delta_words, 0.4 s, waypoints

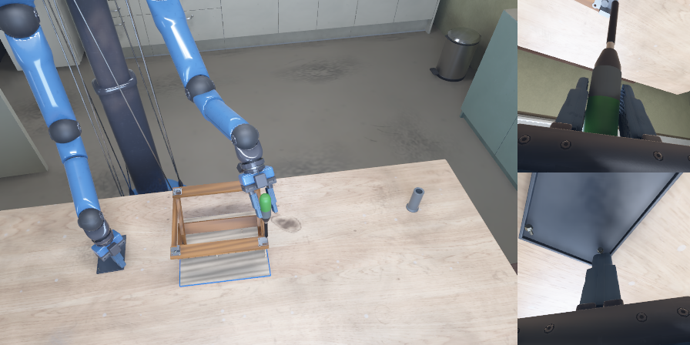R -528 1268 725, 20 97 -16, 62 0 78, 0. L -4 943 704, 25 76 -59, 92 -1 38, 38. Base. Camera 2051, -2 74 67, 100 3 0

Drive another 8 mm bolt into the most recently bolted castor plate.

R left 9 away 7 tipaway 0 L left 1 down 3 tipaway 0 close 9 B500500500
